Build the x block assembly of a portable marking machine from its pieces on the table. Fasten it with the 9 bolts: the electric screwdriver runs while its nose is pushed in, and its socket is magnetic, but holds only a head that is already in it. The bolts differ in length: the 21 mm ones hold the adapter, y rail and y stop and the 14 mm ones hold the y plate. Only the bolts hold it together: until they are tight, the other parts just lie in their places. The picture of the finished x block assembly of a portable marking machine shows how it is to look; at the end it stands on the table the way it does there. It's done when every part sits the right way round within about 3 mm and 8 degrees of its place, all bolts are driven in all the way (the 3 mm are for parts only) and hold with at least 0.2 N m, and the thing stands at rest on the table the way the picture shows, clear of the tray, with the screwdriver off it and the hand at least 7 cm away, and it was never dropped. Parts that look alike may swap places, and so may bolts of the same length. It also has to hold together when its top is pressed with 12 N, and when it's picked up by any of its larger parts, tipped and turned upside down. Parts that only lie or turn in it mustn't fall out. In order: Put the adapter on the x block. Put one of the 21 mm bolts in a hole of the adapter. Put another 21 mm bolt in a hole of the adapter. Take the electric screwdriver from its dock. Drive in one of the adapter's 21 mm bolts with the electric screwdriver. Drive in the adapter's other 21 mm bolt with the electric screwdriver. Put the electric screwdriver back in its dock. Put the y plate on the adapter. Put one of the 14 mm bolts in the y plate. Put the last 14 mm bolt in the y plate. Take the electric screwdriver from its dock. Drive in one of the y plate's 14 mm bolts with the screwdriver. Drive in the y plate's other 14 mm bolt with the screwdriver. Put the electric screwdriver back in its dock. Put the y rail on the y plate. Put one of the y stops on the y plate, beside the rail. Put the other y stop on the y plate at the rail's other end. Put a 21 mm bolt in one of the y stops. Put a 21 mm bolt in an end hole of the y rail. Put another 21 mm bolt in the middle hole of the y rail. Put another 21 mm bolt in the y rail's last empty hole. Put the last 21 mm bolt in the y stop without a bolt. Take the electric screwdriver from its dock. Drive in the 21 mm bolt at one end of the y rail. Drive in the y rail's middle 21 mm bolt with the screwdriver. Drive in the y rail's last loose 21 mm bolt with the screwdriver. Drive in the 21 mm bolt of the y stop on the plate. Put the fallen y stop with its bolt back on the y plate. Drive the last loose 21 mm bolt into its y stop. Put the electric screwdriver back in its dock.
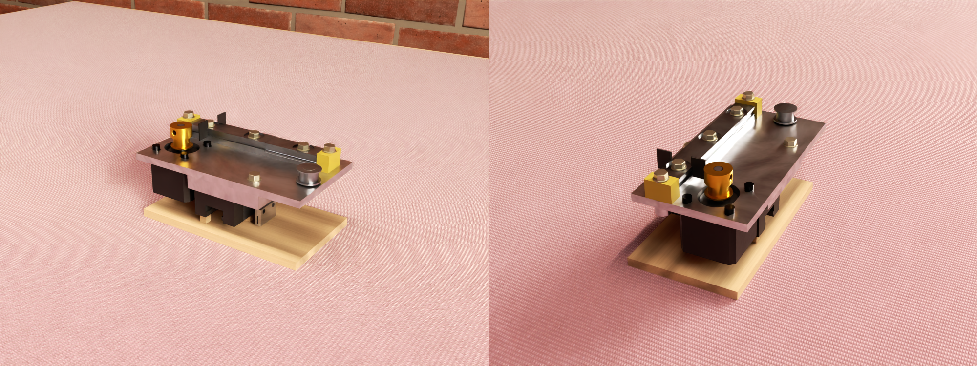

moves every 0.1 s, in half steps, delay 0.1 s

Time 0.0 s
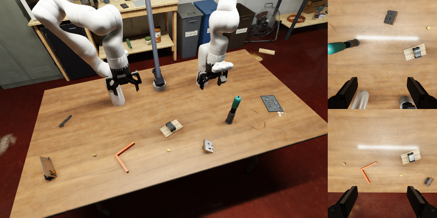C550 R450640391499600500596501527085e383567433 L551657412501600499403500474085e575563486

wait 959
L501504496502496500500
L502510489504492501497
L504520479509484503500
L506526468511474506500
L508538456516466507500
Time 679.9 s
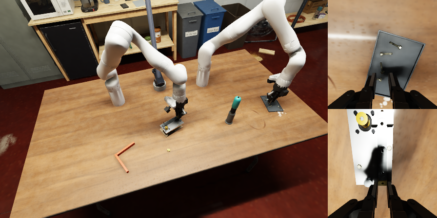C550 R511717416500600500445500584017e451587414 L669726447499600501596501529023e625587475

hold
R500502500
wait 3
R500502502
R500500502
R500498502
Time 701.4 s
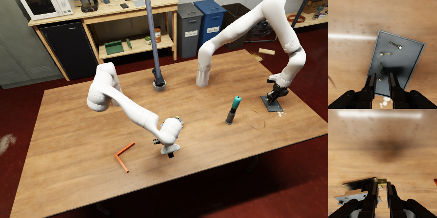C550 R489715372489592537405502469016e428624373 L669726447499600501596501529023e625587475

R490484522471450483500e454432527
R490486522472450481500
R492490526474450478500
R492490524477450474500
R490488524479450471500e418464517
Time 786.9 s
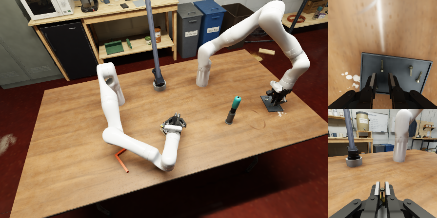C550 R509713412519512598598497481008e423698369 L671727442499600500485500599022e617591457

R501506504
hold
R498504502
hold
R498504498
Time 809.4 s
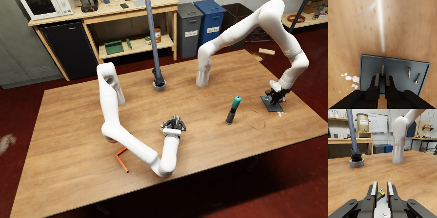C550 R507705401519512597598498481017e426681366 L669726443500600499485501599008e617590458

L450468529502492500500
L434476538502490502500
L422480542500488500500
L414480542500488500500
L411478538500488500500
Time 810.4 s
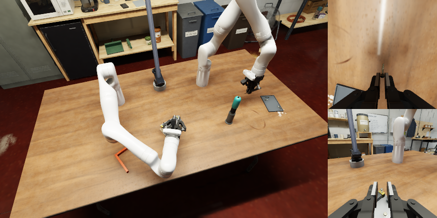C550 R507705401519512597598498481017e426682366 L629714459500600499464501593008e588569472

L406492499500484502500
L405494491502484500500
L405498482502484500500
L408502476500484500500
L413502467498486502500
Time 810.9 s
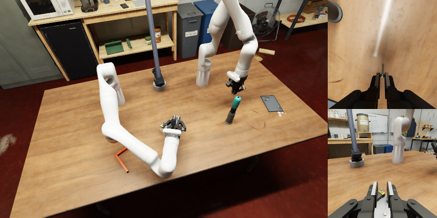C550 R507705401519512597598498481017e426682366 L604713456500600500451500587008e572564478

L416504460500486502500
L420504453500484502500
L421508447500484500500
L422512441498486500500
L426518436498486502500
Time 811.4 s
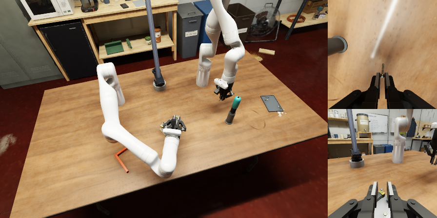C550 R507705401519512597598498481017e426681366 L582714444500600500439501579008e560565475

L433520433500486502500
L438520428500486502500
L442518425498488502500
L447520422498488500500
L451522421500490500500
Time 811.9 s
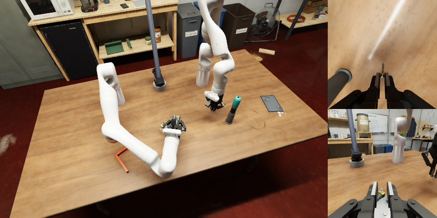C550 R507705401519512597598498481017e426681366 L565719425500600499430500571008e547571463

L459526432500492502500
L470526446498494502500
L484528466498494500500
L492528479
L498530490
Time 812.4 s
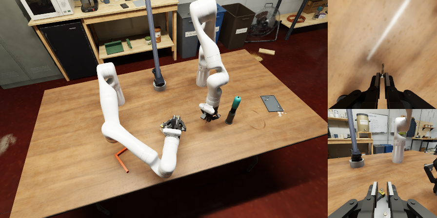C550 R507705401519512597598498481017e426681366 L557726411500600500425500566008e538580452

L501528496
L502522502
L504518499
L502512500
L500508500
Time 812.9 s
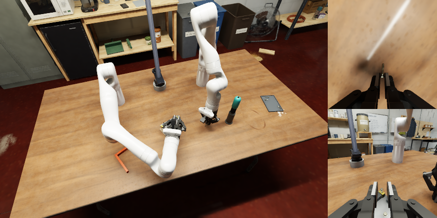C550 R507705401519512597598498481017e426681366 L558733410500600499425501566008e539584446

L498504500
hold
L500506500
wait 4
L500506500500500500514
L500506500500500500506
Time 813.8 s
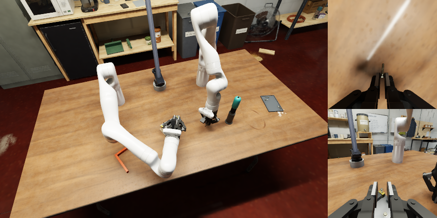C550 R507705401519512597598498481017e426681366 L557733410500600499425501566008e539584445

hold
hold
hold
L497504505
L497504505500500500508
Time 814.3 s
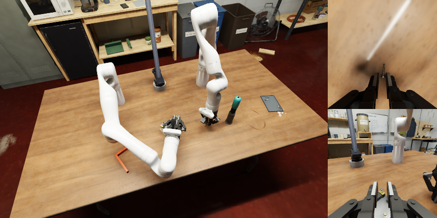C550 R507705401519512597598498481017e426681366 L558733410500600499425501566014e539585445

L497496505
L496484503
L498466500
L498456500
L500462502
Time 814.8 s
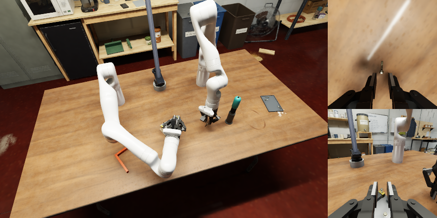C550 R507705401519512597598498481017e426681366 L557728411500600499425501566022e538582448

L500472500
L500486500
hold
hold
hold
hold
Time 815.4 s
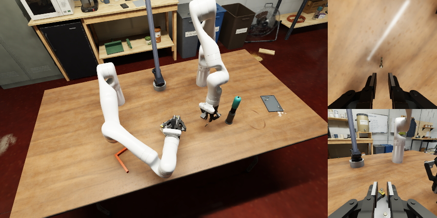C550 R507705401519512597598498481017e426681366 L557723411500600499425501566022e538579453

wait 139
R502500500498500500500 L503500504
R507500503494502501500 L504496509500502500500
R513498506488506502505 L508494521500504500500
R525500506479510506500 L515490536500506500500
R536500506469514510500 L522486553500510500500
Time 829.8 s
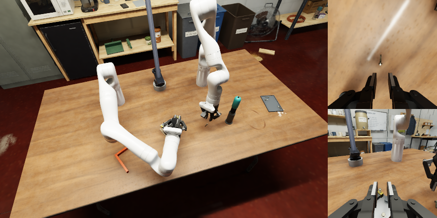C550 R508705402520516597598498480017e425679365 L558723413500600499426501567022e539578455

R548500508461516511500 L530480564498514500500
R556504506454520514500e487406496 L538478574500516500500
R562504507451522519500 L547478581500516500500
R562508507451524521500 L549480583500516500500
R565512511451522521500 L555482580502518500500
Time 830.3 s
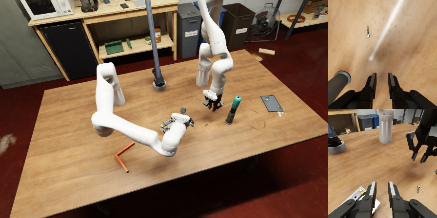C550 R521706404529551581594500466022e423658364 L566718430499600498434501575022e548570466

R567518510449522523500 L558482575502520500500
R567520512450522525500 L564482572500520498500
R565522511452524527500 L567482569500520498500
R561526509456524528500 L570484563502520500500
R558526508458522528500 L571488558502520500500
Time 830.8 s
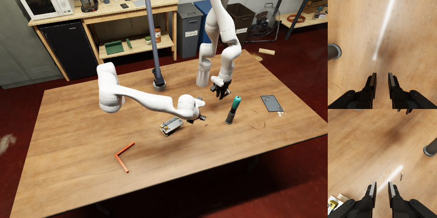C550 R538711408526586545586501448022e440628376 L582713450499600498449501586022e560563482

R552528507462518527500 L570492552502520498500
R548526510464516527500e611484588 L567494547502518498500
R540528507470516524500 L568496539502518498500
R536530508475512519500 L571496532502518500500e540502505
R527534501480510516500 L572498528502518500500e547504504
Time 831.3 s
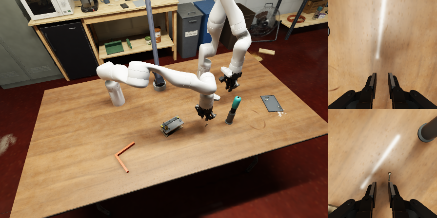C550 R551718410508599512576502435022e468620398 L600710464499600498465501594022e569562488

R521534504488506510500 L577500523502518500500e553506501
R514530501491504508500 L578504518502518500500
R508524501495502505500 L586506513500518498500
R505518503 L590510512500520498500
R500508500 L595512507500520500500
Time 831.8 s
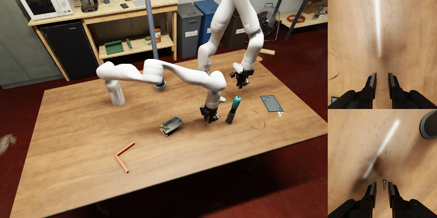C550 R556726411499600501572501430022e481626407 L620711470499600499482500598022e582563487

L592514504500520500500
L593514497500520498500
L594514489500520498500
L596516483500518500500
R500502500 L594518481500518500500
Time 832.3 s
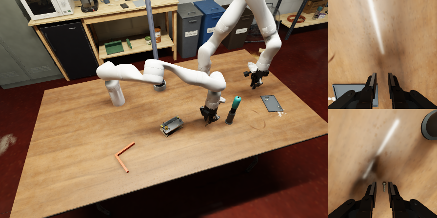C550 R556727411499600501572501430022e481626408 L645714471499600500501500600022e600570482

L591522477500518500500
L589522476500516498500
L575528476500514500500
L561530477498510500500
L544534482498508498500
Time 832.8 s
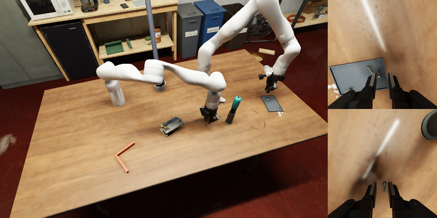C550 R556727411499600501572501430022e481626407 L668720465499600500516500599022e617581476

L528530489
L511524494500502498500
L504516497
hold
hold
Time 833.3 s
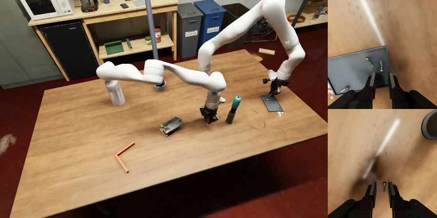C550 R556727411499600501572501430022e481626407 L675727463499600500520500598022e624587474

hold
hold
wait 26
R500500500500500500496
R500502500
R502506500
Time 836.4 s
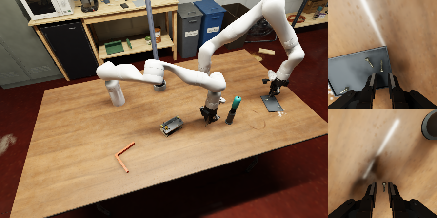C550 R556727411499600501572501430022e481626407 L674727463500600500520500598022e624587474

R502510498
R504514497
R504514497
R502514498
R502512500
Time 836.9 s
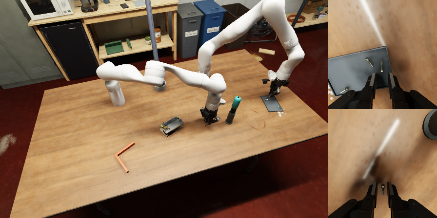C550 R557730410499600501572501430018e482628407 L674727463500600500520500598022e624587474

R502512500
R502510500
R500508500
hold
hold
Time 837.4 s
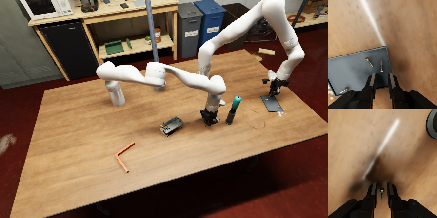C550 R557732410500600501572501430018e483629407 L674727463500600500520500598022e624587474

R498506500500500500482
hold
hold
hold
R500506500
hold
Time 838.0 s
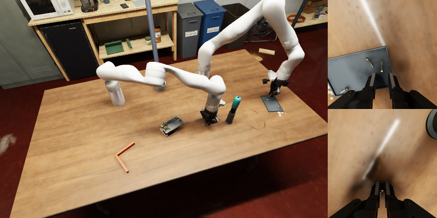C550 R557732410500600501572501430008e482629407 L674727463500600500520500598022e624587474

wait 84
R500500500
R500494502
R496482503502498498500
R492468501503496495500
R483456497509492492500
R471454497518484487500
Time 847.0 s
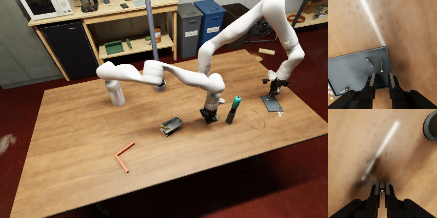C550 R556728411502600502573500432008e480626406 L674727463500600500520500598022e624587474

R459456497525478481500
R451462499533472478500
R445466502537470477500e389530400
R443468500539470477500
R445470500539470479500
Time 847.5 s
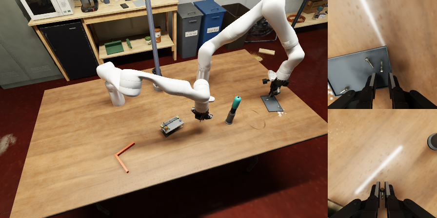C550 R544717410516594529587501450008e458623387 L674727463499600500520500598022e624587474

R447474499541470480500
R443476500545470482500
R437476499550472483500
R433474502554476484500
R430476506556480486500
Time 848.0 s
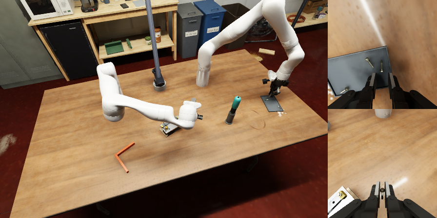C550 R529710410519573566597499474008e438641370 L674727463500600500520500598022e624587474

R428480505560486485500
R425484499563494487500e444626480
R426492497559498487500
R435500500549498489500
R452510503537498493500
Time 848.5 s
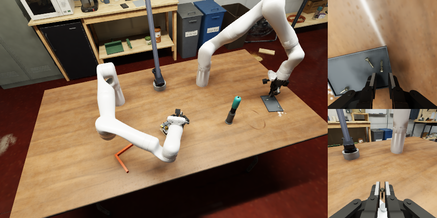C550 R510706410519529594598498480008e423670364 L674727463500600500520500598022e624587474

R468516502526498495500
R484520501516498497500
R494522501
R498520502
R500514502
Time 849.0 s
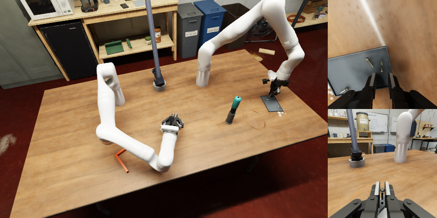C550 R504710410519512597598498481008e419684365 L674727463500600500520500598022e624587474

R500508500
hold
hold
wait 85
R502502500
hold
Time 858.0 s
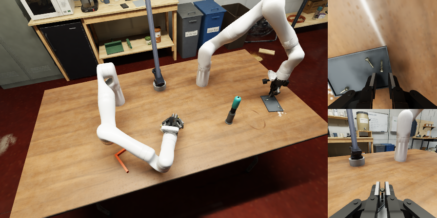C550 R505712410519513597598498481008e419685365 L674727463500600500520500598022e624587474

R502504502
R500504502
R500506502
hold
R500504498
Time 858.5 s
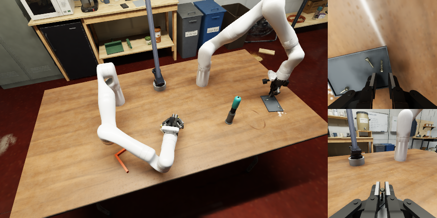C550 R505713410519513597598498481008e420686365 L674727463500600500520500598022e624587474

hold
R500502498
R500502500
hold
R498502502
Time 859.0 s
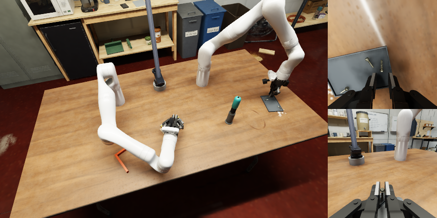C550 R505713410519513597598498481008e420686365 L674727463500600500520500598022e624587474

R501502504
hold
R502502502
R502502500
R502502498
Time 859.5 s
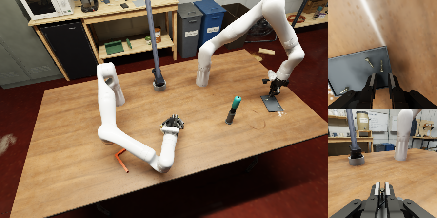C550 R505714410519513597598498481008e420686366 L674727463500600500520500598022e624587474

hold
R498502498
R498502500
hold
R500502500
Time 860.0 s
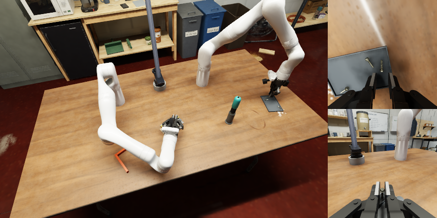C550 R505714410519513597598498481008e420687366 L674727463500600500520500598022e624587474

R500504500
R500506500
R500508500
R502506500
R502504500
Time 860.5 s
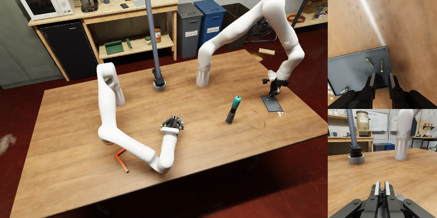C550 R505716410519513597598498481008e420687366 L674727463500600500520500598022e624587474

hold
hold
hold
hold
hold
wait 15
